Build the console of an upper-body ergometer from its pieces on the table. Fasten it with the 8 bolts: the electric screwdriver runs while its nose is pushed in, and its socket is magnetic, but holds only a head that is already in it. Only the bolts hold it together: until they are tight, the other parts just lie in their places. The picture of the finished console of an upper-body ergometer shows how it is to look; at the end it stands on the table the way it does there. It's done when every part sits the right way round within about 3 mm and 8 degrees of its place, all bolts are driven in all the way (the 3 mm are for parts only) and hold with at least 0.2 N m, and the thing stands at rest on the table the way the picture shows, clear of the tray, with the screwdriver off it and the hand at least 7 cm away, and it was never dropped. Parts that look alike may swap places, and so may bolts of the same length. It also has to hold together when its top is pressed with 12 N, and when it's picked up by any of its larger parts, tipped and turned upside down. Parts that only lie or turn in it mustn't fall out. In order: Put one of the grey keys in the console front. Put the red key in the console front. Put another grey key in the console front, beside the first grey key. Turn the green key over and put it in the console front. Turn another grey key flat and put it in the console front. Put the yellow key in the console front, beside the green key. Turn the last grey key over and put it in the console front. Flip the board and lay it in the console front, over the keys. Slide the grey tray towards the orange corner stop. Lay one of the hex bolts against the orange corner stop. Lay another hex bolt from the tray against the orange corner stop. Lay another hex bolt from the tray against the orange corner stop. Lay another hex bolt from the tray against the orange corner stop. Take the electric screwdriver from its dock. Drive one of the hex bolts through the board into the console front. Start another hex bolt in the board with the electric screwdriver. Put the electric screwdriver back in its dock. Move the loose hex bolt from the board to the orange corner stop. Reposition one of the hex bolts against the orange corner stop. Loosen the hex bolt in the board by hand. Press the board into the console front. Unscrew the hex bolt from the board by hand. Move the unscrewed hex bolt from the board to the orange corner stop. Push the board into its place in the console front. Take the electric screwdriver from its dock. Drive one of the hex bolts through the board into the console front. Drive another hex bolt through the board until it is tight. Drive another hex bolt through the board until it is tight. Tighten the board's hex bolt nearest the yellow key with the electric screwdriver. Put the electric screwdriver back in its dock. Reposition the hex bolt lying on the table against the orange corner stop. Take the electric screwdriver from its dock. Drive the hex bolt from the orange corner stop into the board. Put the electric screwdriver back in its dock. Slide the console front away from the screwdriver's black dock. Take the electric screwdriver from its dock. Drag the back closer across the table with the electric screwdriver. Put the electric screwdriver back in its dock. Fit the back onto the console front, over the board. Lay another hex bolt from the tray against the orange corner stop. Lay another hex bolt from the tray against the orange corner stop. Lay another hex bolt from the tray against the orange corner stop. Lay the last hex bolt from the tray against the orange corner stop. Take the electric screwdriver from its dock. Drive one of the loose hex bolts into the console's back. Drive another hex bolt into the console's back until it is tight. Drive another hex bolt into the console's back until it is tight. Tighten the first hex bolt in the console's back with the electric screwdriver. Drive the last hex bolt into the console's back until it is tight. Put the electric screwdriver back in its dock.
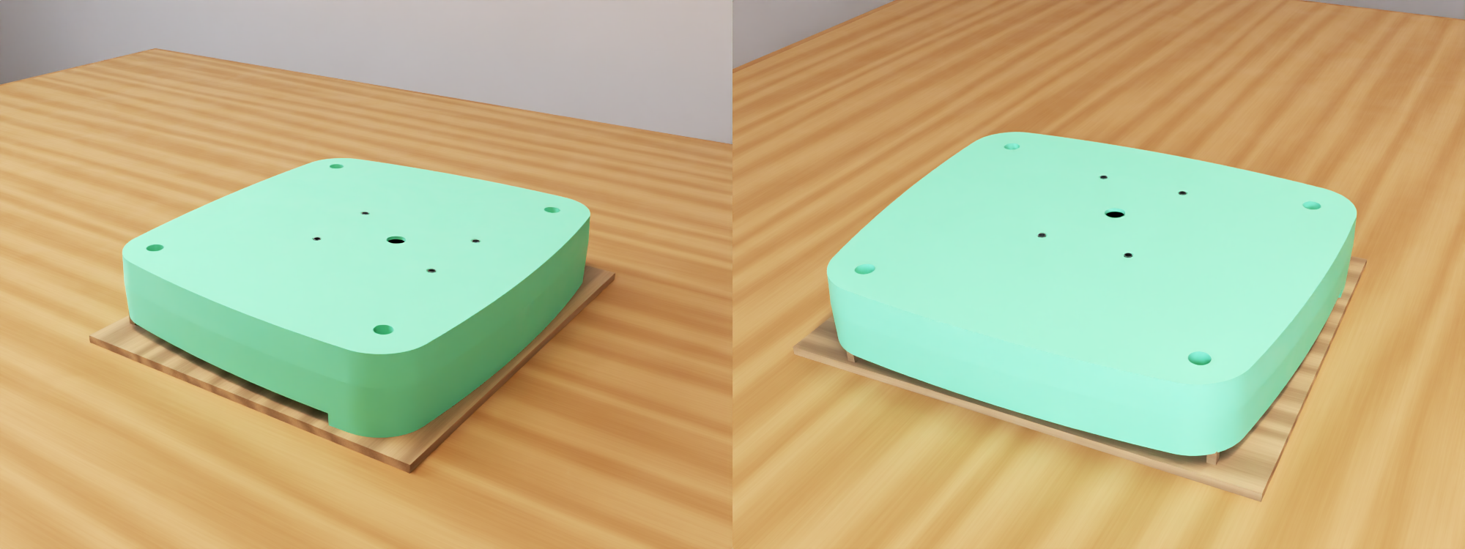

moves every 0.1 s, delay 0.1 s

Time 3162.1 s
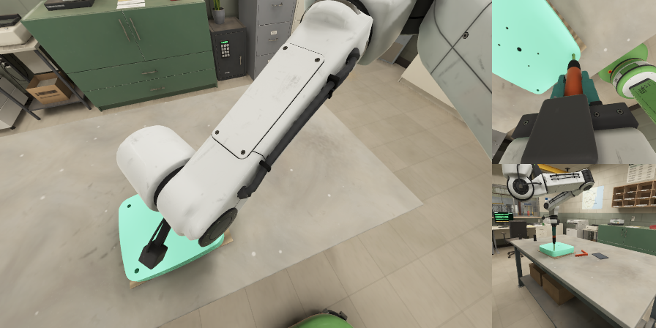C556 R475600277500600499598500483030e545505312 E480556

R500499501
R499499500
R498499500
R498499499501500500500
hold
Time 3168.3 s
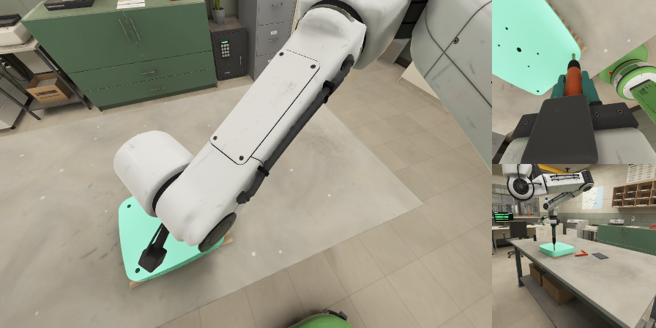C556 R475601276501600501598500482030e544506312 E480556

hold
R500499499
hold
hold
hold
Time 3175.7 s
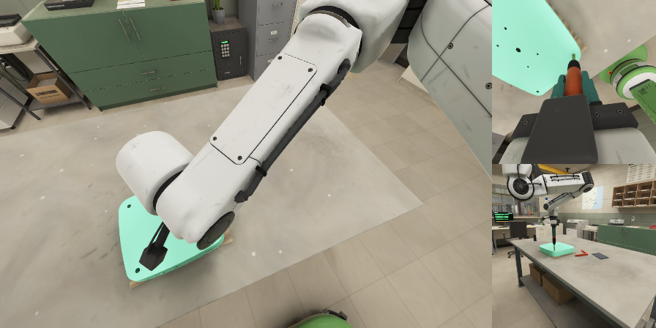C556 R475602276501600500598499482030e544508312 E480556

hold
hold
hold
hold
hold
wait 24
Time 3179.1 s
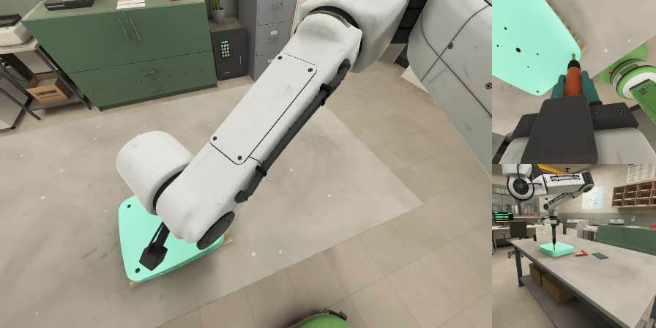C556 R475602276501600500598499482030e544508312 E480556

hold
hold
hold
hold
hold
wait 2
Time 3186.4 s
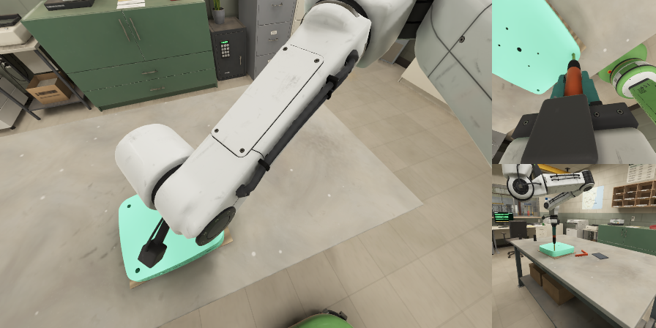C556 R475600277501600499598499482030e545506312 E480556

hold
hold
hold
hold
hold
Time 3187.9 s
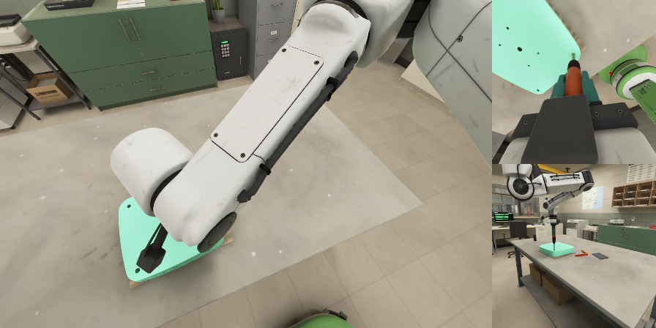C556 R475599276501600501598500482030e544506312 E480556

hold
hold
hold
hold
hold
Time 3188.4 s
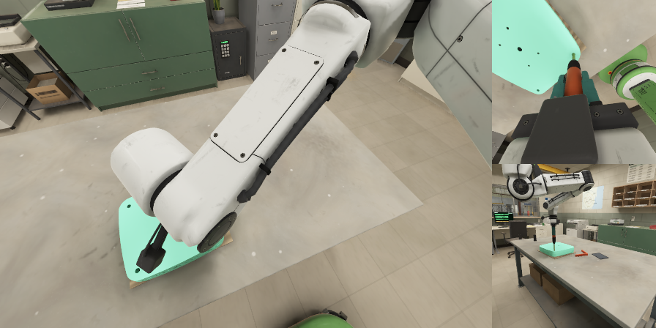C556 R475599276501600501598500482030e544506312 E480556

hold
hold
hold
hold
hold
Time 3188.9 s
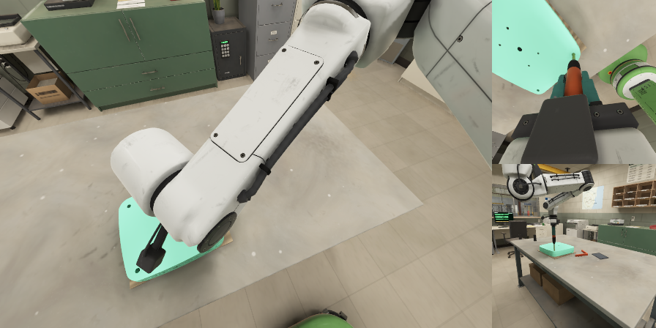C556 R475599276501600501598500482030e544506312 E480556

hold
hold
hold
hold
hold
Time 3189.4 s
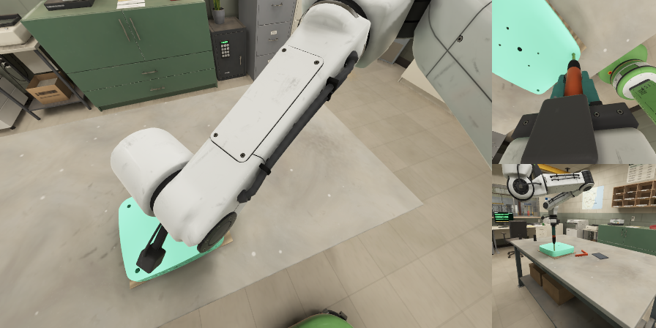C556 R475599276501600501598500482030e544506312 E480556

hold
hold
hold
hold
hold
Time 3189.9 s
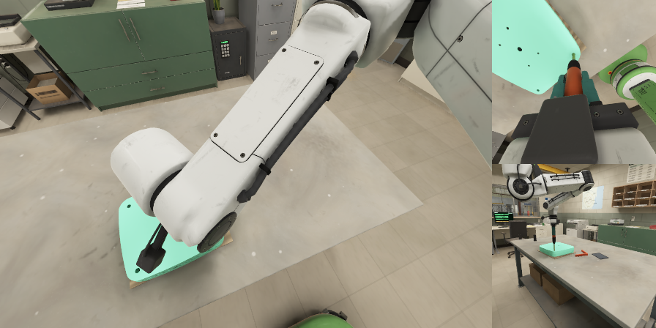C556 R475599276501600501598500482030e544506312 E480556

hold
hold
hold
hold
hold
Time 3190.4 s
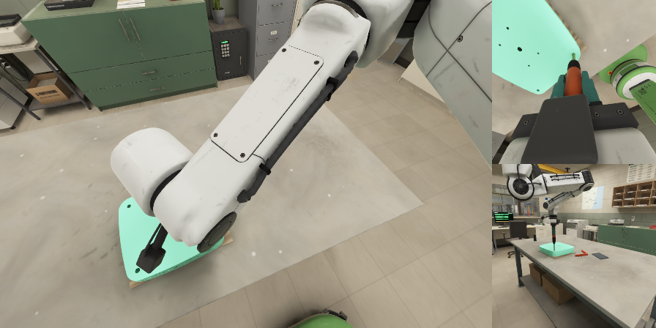C556 R475599276501600501598500482030e544506312 E480556

hold
hold
hold
hold
hold
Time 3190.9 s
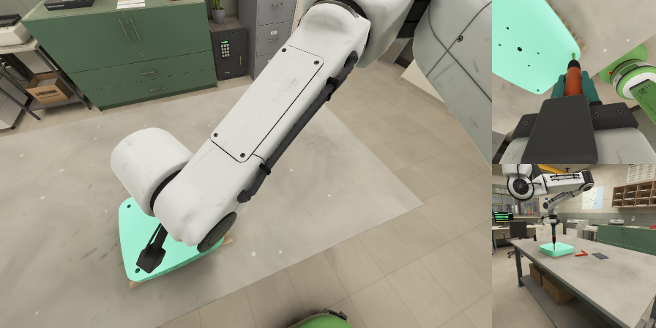C556 R475599276501600501598500482030e544506312 E480556

hold
hold
hold
hold
hold
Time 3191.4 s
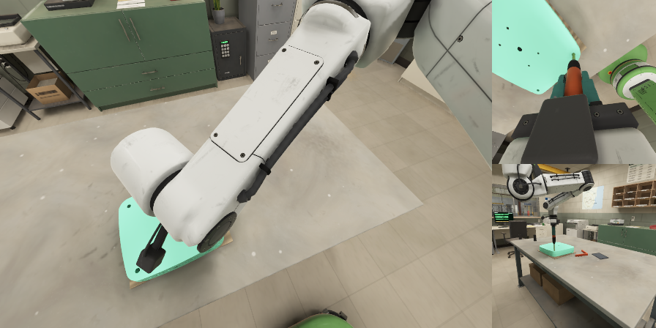C556 R475599276501600501598500482030e544506312 E480556

hold
hold
hold
hold
hold
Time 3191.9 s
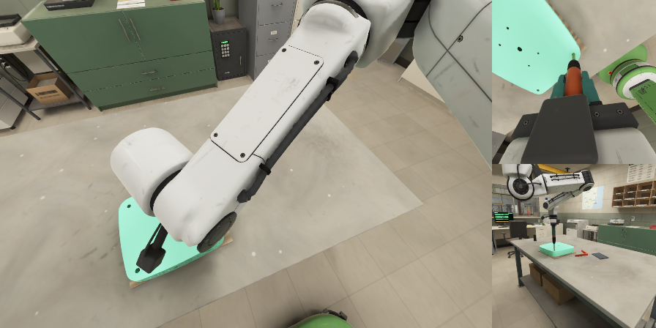C556 R475599276501600501598500482030e544506312 E480556

hold
hold
hold
hold
hold
hold
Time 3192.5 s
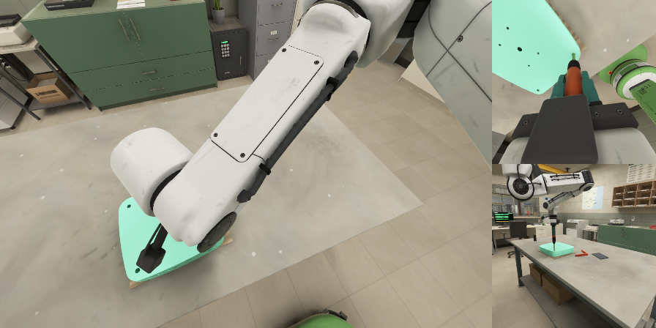C556 R475599276501600501598500482030e544506312 E480556

hold
hold
hold
hold
hold
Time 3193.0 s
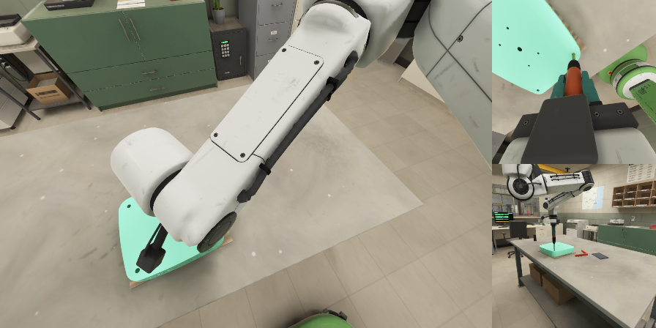C556 R475599276501600501598500482030e544506312 E480556

hold
R500499499
R500499500
R500499501
R501498502
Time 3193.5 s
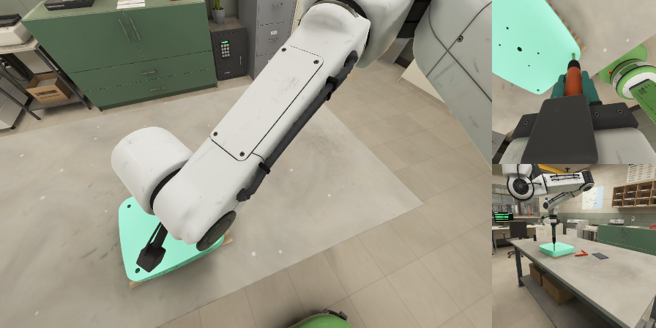C556 R475599276501600500598499482030e545506312 E480556

R501498502
R501496501
R501494500
R501492500
R500492500
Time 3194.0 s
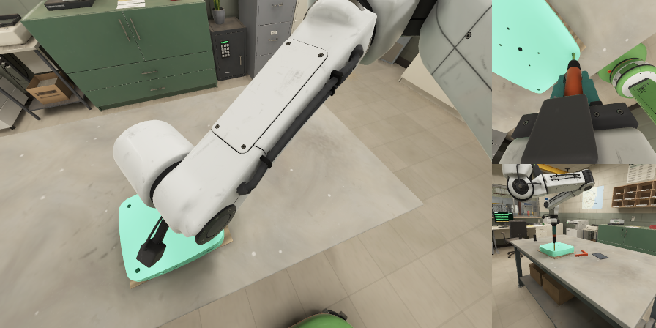C556 R475598277500600499598499482030e546506312 E480556

R500492500
R500492500
R500491502
R500491504
R501492506
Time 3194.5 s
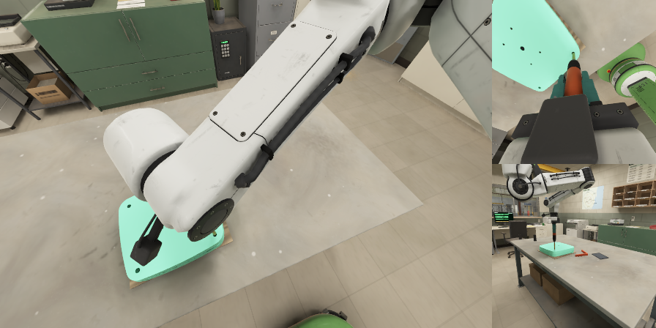C556 R475594277501600499598499483030e547503312 E480556

R501493508e505492498
R501495506
hold
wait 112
R500499499
R499503495
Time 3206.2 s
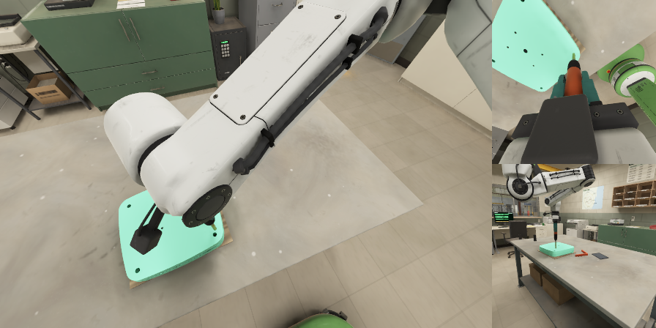C556 R476592280501600499598499482030e549501311 E480556

R499509490500500501500
R499511491
R499510496
R499506500
hold
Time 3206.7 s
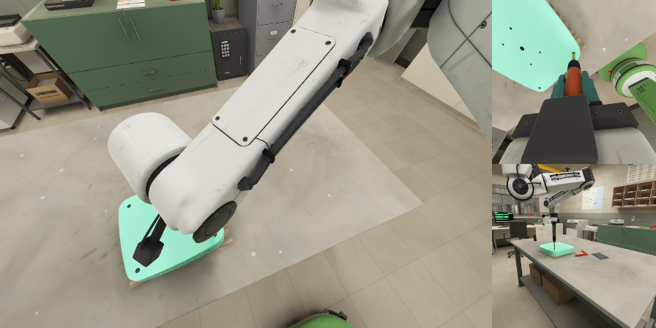C556 R475596277500600499598500482030e547504312 E480556

hold
hold
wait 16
R502498500
hold
hold
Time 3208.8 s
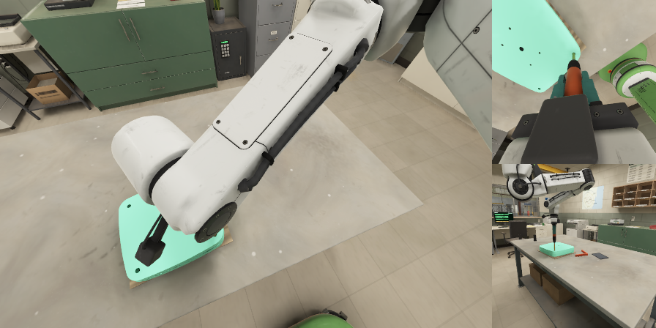C556 R475597277500600499598500482030e547505312 E480556

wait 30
R500499499
R500500499
R500501500
R500502500
R500502500
R500501500
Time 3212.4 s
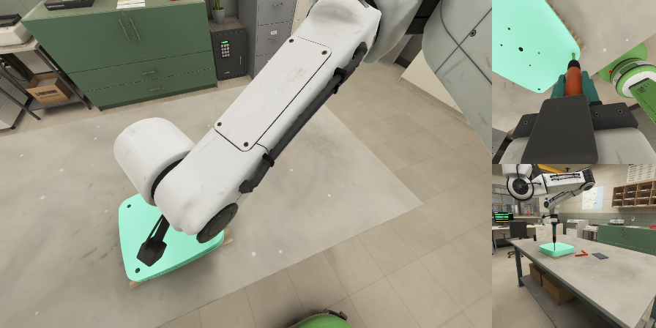C556 R475598277500600499598500482030e547506312 E480556

R500501500
R501501500
R501501500
R501501500
R500502499
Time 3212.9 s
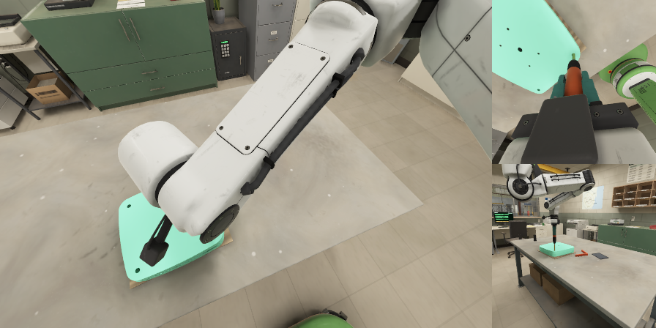C556 R475599277500600499598500482030e547506312 E480556

hold
R499501500
R500500500
hold
hold
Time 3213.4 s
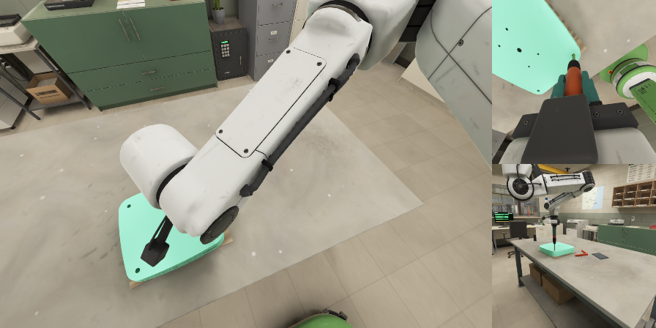C556 R475600277500600499598500482030e546507312 E480556

hold
hold
hold
hold
hold
hold
hold
R499499500
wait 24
R501498500
hold
hold
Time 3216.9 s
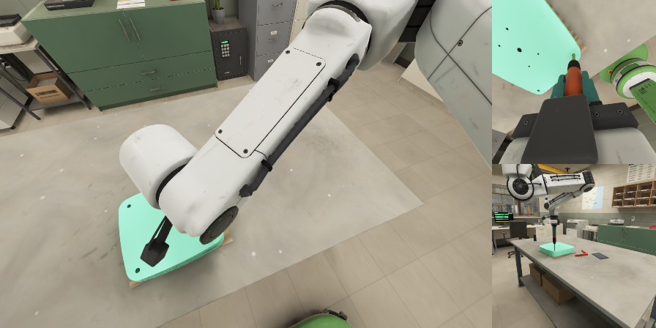C556 R475600277500600499598500482030e546507312 E480556

R500499500
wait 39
R500500500
hold
R500500500
R500500500
hold
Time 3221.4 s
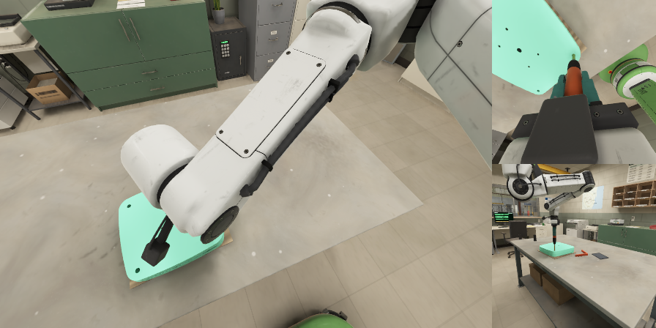C556 R475600277500600499598500482030e546508313 E480556

R500500500
R500501499
hold
R500500500
R500500500
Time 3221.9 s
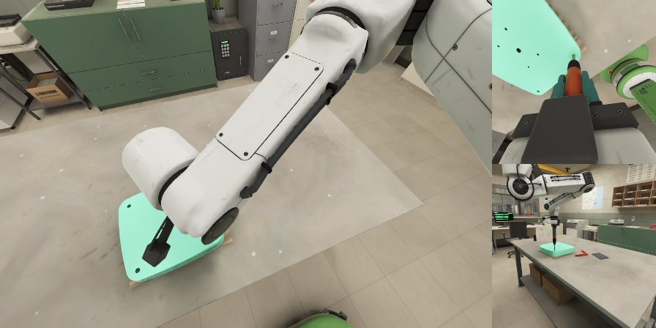C556 R475601277500600499598500482030e546508313 E480556

hold
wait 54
R500499500
hold
hold
hold
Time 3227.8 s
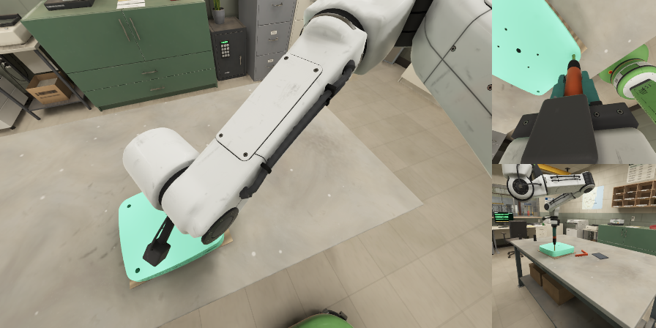C556 R475602277500600499598500482030e546509313 E480556

hold
hold
hold
hold
hold
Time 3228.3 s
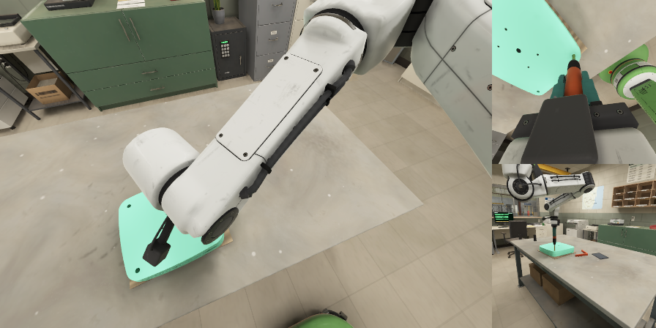C556 R475602277500600499598500482030e546509313 E480556

hold
hold
hold
hold
hold
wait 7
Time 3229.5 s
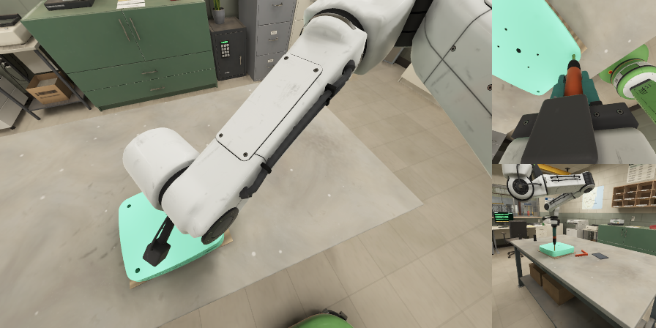C556 R475602277500600499598500482030e546509313 E480556

hold
hold
hold
hold
hold
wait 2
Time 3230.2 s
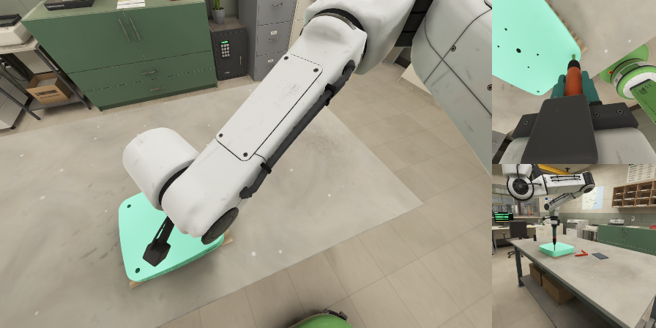C556 R475602277500600499598500482030e546509313 E480556

hold
hold
hold
hold
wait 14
R500498500
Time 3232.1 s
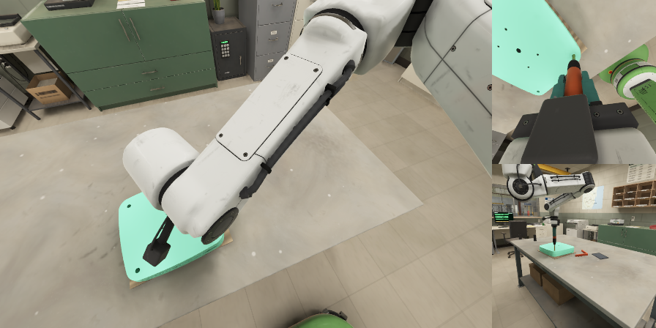C556 R475602277500600499598500482030e546509313 E480556

hold
hold
hold
hold
hold
hold
hold
hold
hold
hold
hold
hold
hold
hold
hold
hold
hold
hold
hold
hold
hold
hold
R500498499
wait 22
R501498500
hold
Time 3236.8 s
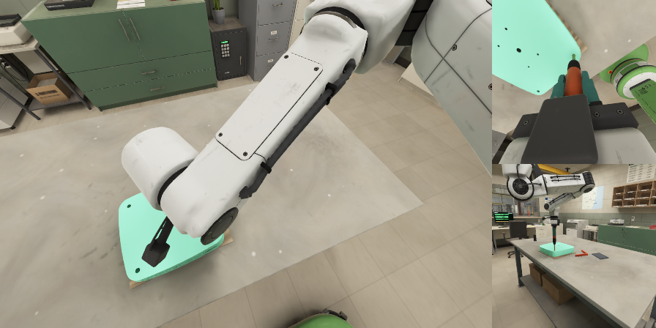C556 R475601277500600499598500482030e546508313 E480556

R500498500
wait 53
R500498500
Re499495499
R501497500
hold
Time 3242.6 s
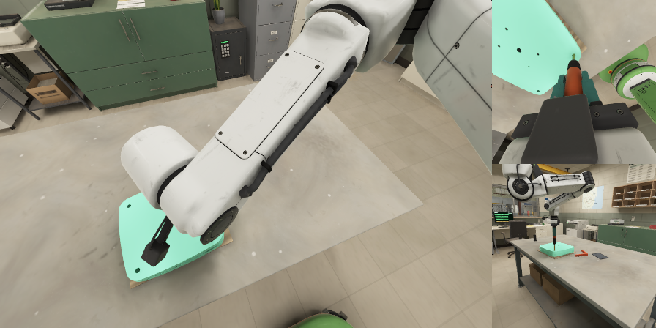C556 R475601277500600499598500482030e546508312 E480556

R501497499
hold
R500498500
R499498500
R499497500
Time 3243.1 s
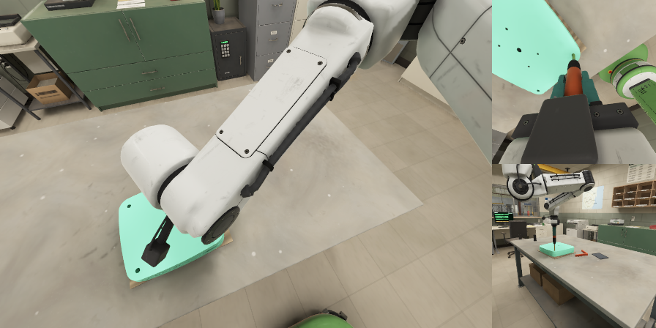C556 R475600277500600499598500482030e546507312 E480556

R500496500
hold
hold
R500498499
hold
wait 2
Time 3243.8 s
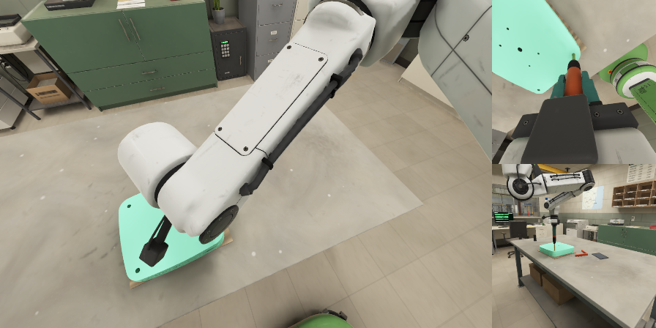C556 R475599277500600499598500482030e546506312 E480556

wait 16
R500499499
R500499498
R501499497
hold
R500499498
R500499499
hold
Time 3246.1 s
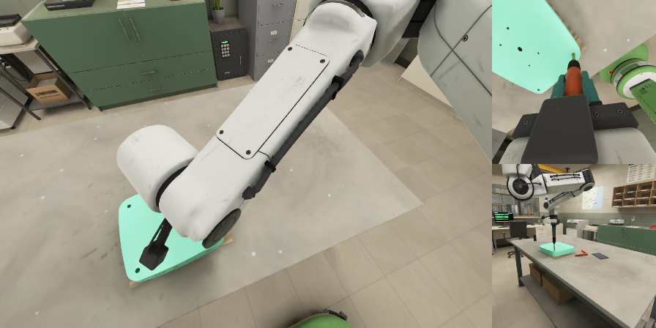C556 R475599276500600500598500482030e546506312 E480556

hold
hold
hold
hold
hold
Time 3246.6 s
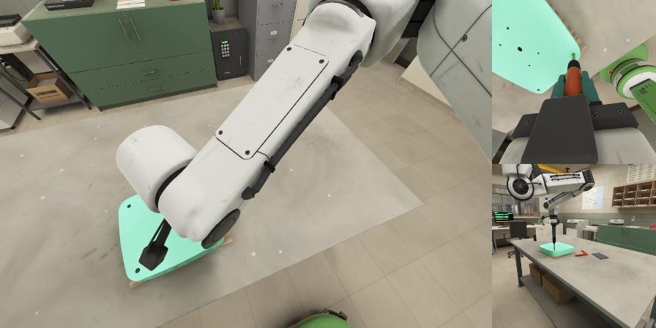C556 R475599276500600500598500482030e546506312 E480556

hold
hold
hold
hold
hold
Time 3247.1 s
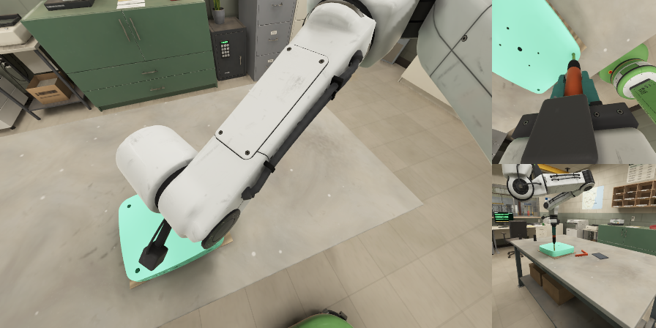C556 R475599276500600500598500482030e546506312 E480556

hold
hold
hold
hold
hold
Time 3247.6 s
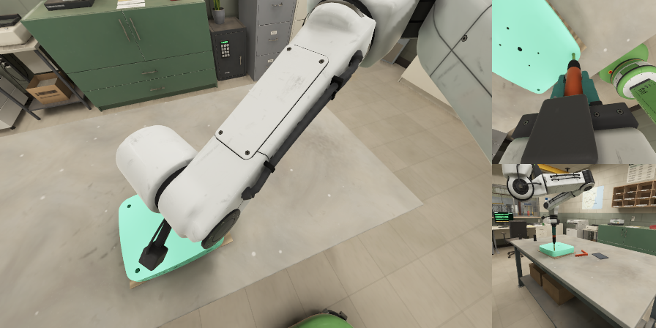C556 R475599276500600500598500482030e546506312 E480556

hold
hold
hold
hold
hold
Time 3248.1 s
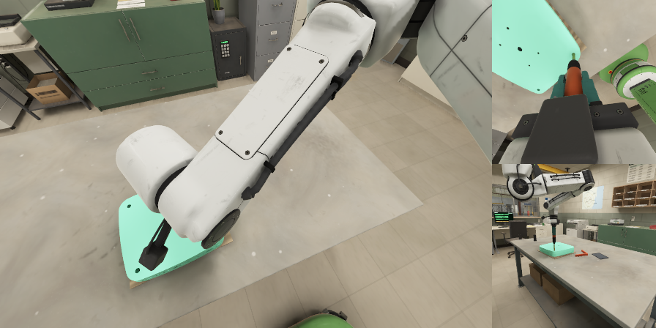C556 R475599276500600500598500482030e546506312 E480556

hold
hold
hold
hold
hold
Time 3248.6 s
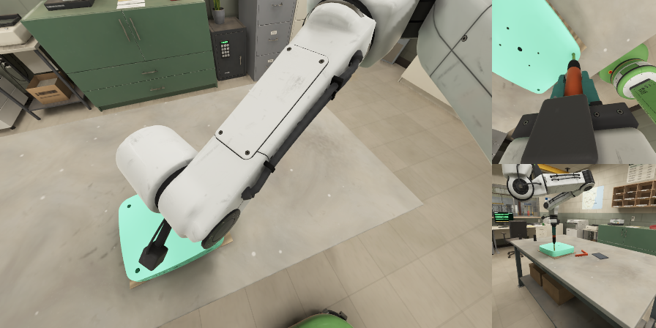C556 R475599276500600500598500482030e546506312 E480556

hold
hold
hold
hold
hold
